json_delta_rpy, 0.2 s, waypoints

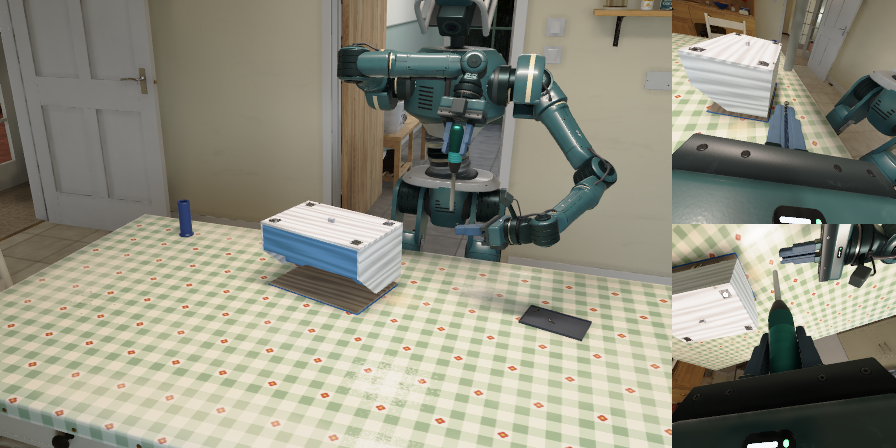R 434 70 395, 43 -10 -90, 23 97 0, 34. L 427 100 189, -26 -94 -21, -96 27 -3, 2. Base. Camera 1869 270 757, -88 -31 -36, -33 94 0

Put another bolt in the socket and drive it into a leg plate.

{"right": {"position": {"x": -5.0, "y": 7.7, "z": -2.7}, "grip": 0.01}, "left": {"position": {"x": -4.1, "y": -8.6, "z": 10.3}, "rotation": {"roll": -2.4, "pitch": 2.5, "yaw": 0.5}, "grip": 0.04}, "base": {"forward": 0.0, "left": -0.2, "turn_left": 0.0}}
